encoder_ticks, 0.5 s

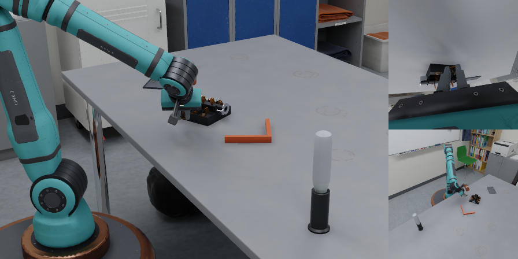R joints 65 -17 138 44 70 -113, 338 -260 52, 57 31 -76, -47 88 1, 14. Base. Camera -1162 -1178 764, 79 47 -40, 49 -87 -3
2792,1849,3618,2544,2841,757,14,0,0,2048

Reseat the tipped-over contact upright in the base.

2870,1952,3622,2599,2972,524,11,0,0,2048
